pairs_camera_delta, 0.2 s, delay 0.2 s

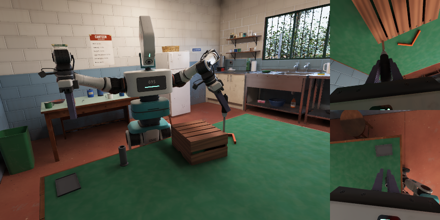R -418 26 850, 6 96 26, -32 -23 92, 14. L 333 -9 1012, 54 80 26, -6 -27 96, 31. Base. Camera 555, -5 -96 -26

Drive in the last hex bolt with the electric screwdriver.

R: position x=+0 y=+0 z=+1 rotation rx=+0.0 ry=+0.0 rz=+0.0 | L: position x=-1 y=-6 z=-2 rotation rx=-0.2 ry=+0.1 rz=-0.3 grip=-31
